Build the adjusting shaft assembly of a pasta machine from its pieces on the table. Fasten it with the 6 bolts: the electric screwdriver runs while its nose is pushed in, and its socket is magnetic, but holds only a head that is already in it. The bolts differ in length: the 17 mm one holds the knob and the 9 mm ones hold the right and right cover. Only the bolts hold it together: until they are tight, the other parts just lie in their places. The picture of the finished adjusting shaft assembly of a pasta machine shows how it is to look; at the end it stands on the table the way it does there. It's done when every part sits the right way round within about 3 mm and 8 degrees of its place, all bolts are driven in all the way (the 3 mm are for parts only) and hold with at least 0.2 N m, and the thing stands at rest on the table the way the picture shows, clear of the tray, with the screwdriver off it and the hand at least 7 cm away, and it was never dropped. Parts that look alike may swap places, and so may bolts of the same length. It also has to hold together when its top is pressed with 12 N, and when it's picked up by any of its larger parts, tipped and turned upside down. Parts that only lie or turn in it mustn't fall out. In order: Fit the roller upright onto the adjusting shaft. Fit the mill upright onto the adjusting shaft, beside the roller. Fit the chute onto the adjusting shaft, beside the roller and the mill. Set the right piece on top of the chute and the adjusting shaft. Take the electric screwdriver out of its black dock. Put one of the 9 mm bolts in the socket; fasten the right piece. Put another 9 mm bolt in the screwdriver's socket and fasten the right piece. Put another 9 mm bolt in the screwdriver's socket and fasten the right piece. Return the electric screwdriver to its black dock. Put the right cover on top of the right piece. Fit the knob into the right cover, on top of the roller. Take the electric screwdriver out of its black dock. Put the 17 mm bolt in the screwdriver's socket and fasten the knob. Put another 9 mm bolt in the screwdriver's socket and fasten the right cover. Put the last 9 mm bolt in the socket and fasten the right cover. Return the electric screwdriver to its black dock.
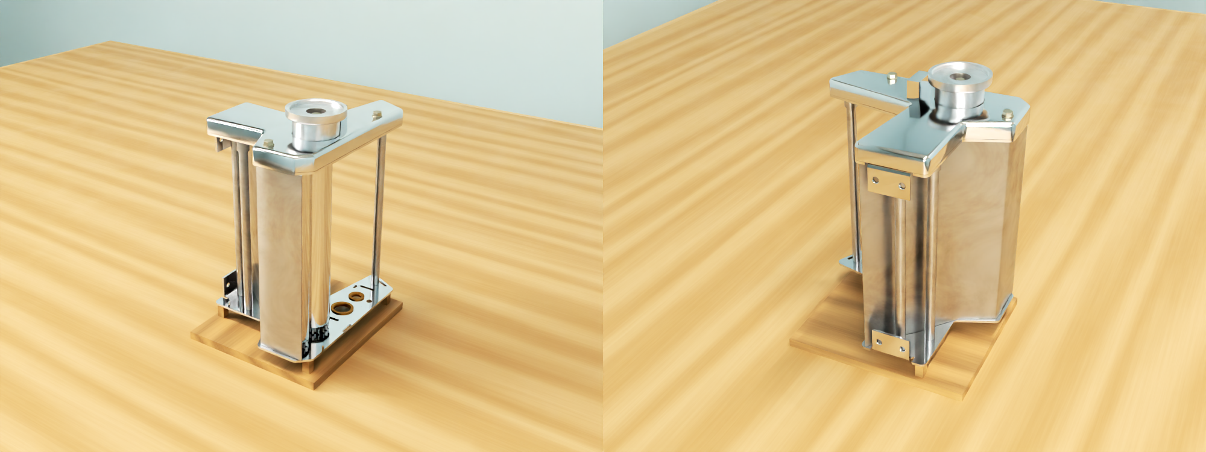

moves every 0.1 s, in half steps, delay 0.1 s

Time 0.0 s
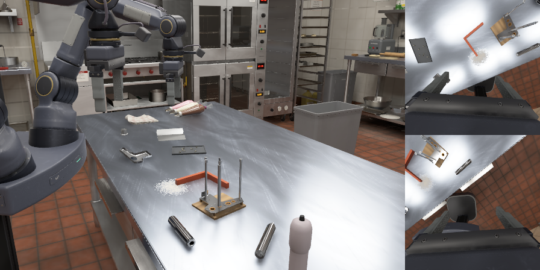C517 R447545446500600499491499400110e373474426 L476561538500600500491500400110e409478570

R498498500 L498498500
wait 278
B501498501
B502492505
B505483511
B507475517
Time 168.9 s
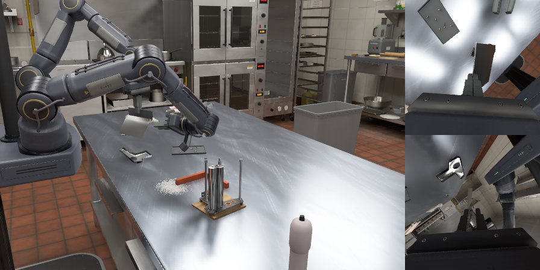C517 R454594580417514554448446434014e460530513 L432588607500600500445500416000e371483625

R465508542496502524500
R462502533497502514500
R475500518
hold
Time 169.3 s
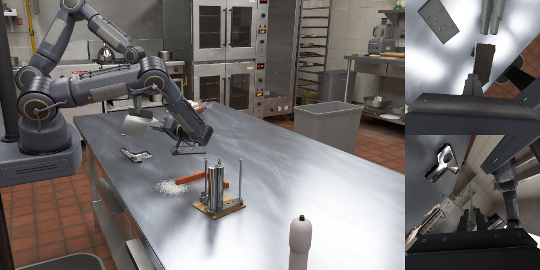C517 R448596588416501555458435437014e461537518 L433588607500600500445500416000e371483625

R498500500500500500500
hold
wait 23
R494498500
R483498509
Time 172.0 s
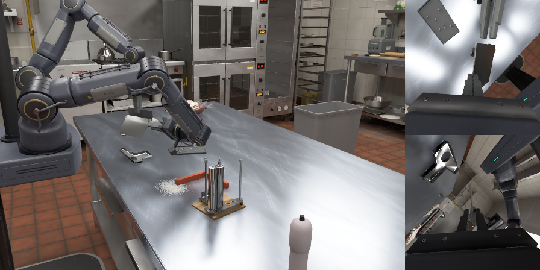C517 R447596589416501555458435437014e461537518 L432588607500600500445500416000e371483625

R473498518
R469498520502500500500
R473500514
R482500507
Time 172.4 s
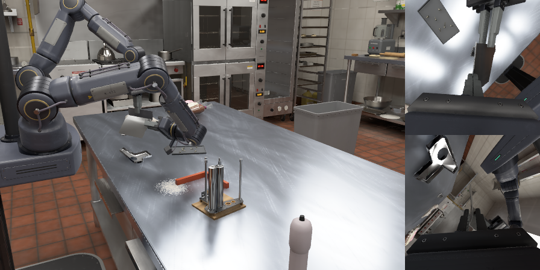C517 R443596592416500555458435436014e461536520 L432588607500600500445500416000e371483625

R492498503
hold
R498498500500500500486
hold
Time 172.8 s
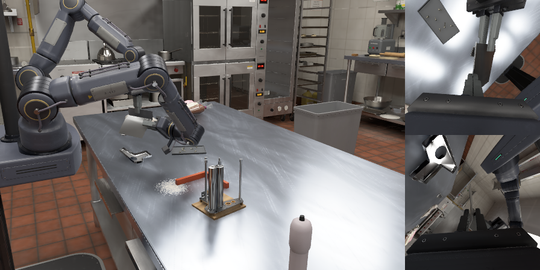C517 R441596593416500555458435436014e461536520 L432588607500600500445500416000e371483625

hold
hold
hold
L498500500
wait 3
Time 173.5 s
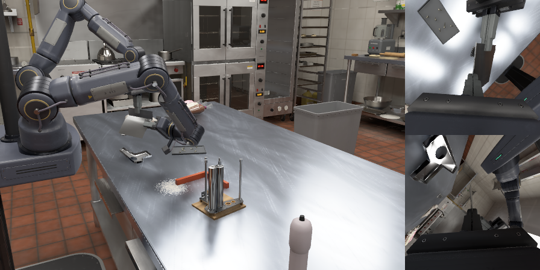C517 R441596593416500555458435437000e461536520 L432588607500600499445500417000e371483625

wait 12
L498498500500500500514
L498498498500500500513
hold
hold
hold
hold
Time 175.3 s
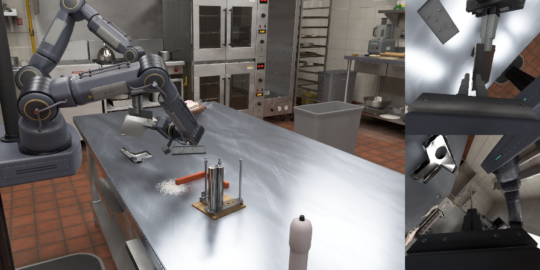C517 R441596593416500555458435437000e461536520 L432588607500600499445500416013e371483625

L498490500
L498466500
L498444500
L496438504
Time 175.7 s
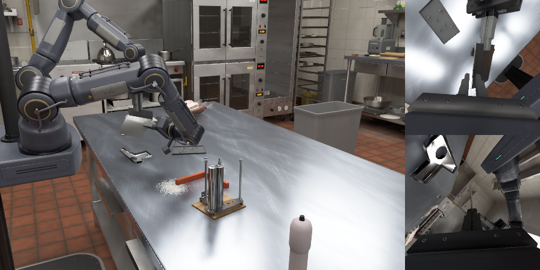C517 R441596593416500555458435437000e461536520 L432584607500600499445500416013e370482625

R503496492504500496500 L491446515500498500500
R516488471509498485500 L482458533500496500500
R525482452514498475500 L473466552500494500500
R530478444518498467500 L461474571500492500500
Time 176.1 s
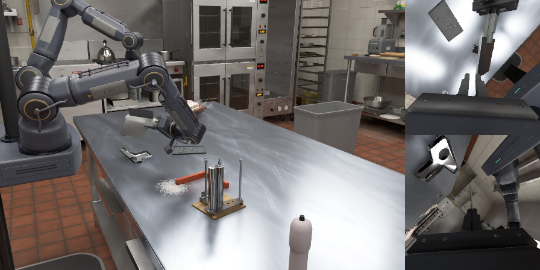C517 R444595588416505554453443433000e460532516 L430573613501600499447500415013e360478627

R528478444518498467500 L455480581500490500500
R529478448518496467500 L450486590500488502500
R527480450520494467500 L450490590500486502500
R527482452520492465500 L450492592502486500500
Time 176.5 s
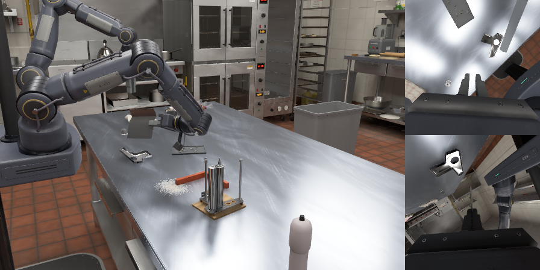C517 R450591578418517554444461427000e459525510 L422570629500600499453499412013e352477629

R523484454518492465500 L452490589502488500500
R523484456518492467500 L454490589500488500500
R523484458518490467500 L454492589500488500500
R523484458518488467500 L452492591500488500500
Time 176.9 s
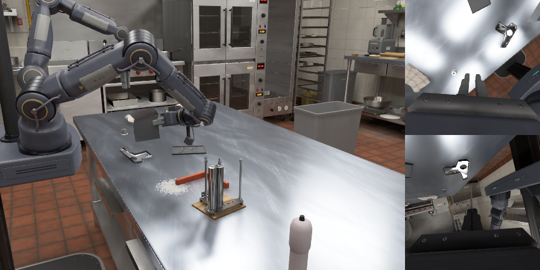C517 R456588567421533552442489419000e455516502 L411568650501600499462499407013e342476632

R521484460518488467500 L454490585502490500500
R521484460516486469500 L457490579502492500500
R521486458516486469500 L466492562502494500500
R521486458516484469500 L480496533
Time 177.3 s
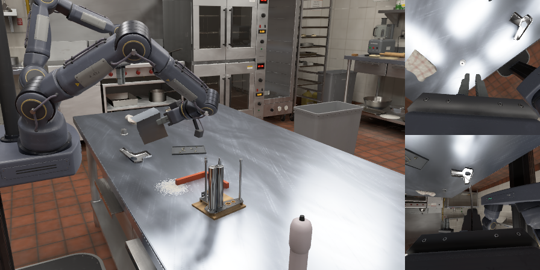C517 R460585560425544549449509414000e452512499 L404567665501600500468500405013e339477633

R521486460516484469500 L493498509
R521486460514482467500
R521486460514480467500
R521486460514480469500
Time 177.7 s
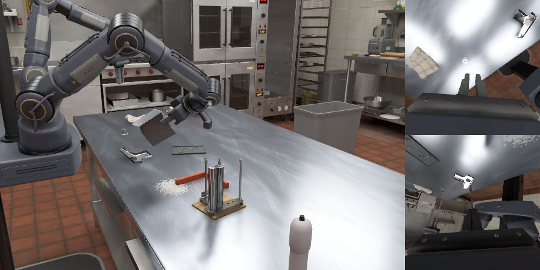C517 R465583552430555546464528411000e449507494 L402566668501600500468500405013e338477633

R521486460514480469500
R521486460512478471500
R519486461510478471500
R522486462510476471500
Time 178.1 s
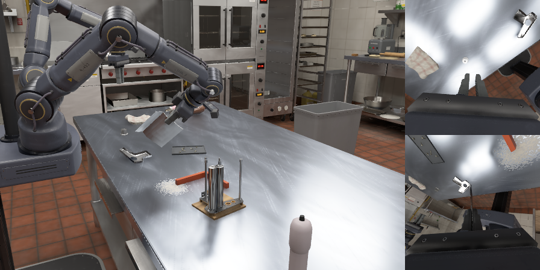C517 R470580543438567540489543411000e444502490 L402567668501600500468500405013e338477633

R520486463510476471500
R522486462510474471500
R521484460510474471500e485488479
R522484462508474471500
